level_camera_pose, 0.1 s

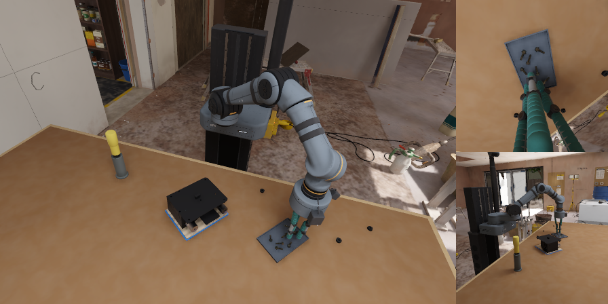R 263 666 435, -1 100 0, -88 -1 47, 20. Base. Camera 704, 5 63 78, 100 -8 0
R566666359499600500412499547020 B500500500

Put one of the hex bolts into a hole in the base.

R566668359500600500412500547020
